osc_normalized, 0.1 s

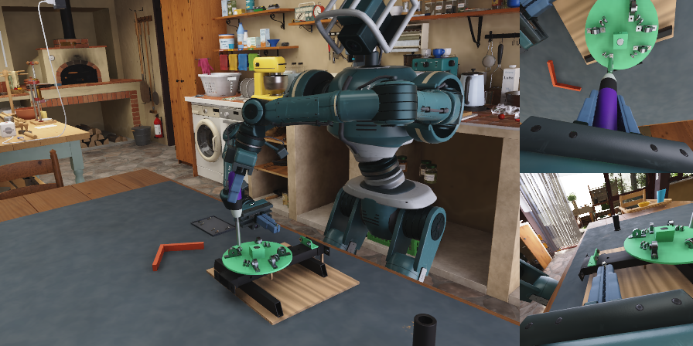R 359 -71 93, 1 98 -19, 100 -1 0, 2. L 526 -23 245, 27 -21 -94, 61 79 0, 29. Base. Camera 1094 800 584, -60 -75 -28, -77 63 -5

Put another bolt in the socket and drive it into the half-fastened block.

[0.000, 0.000, 0.000, 0.000, 0.000, 0.000, 1.00, -0.040, -0.010, 0.033, 0.000, 0.001, 0.041, 1.00, 0.000, 0.000, 0.000]
